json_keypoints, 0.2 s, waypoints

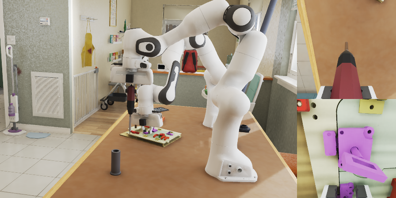R 459 3 37, -11 2 -99, -91 40 11, 25. L 499 291 328, 0 0 -100, -100 0 0, 34. Camera 208 1623 590, 15 -96 -22, -99 -16 4
{"right": {"points": [471.8, 0.6, 155.9, 479.4, -5.6, 34.2, 438.8, 12.2, 39.0]}, "left": {"points": [498.9, 290.7, 447.6, 472.4, 290.6, 327.4, 526.6, 290.7, 327.7]}}

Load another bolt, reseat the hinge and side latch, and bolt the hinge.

{"right": {"points": [471.2, 0.5, 165.9, 478.5, -5.9, 44.2, 437.7, 12.0, 49.1]}, "left": {"points": [495.5, 281.6, 447.1, 485.9, 281.9, 327.0, 505.9, 281.9, 327.1]}}
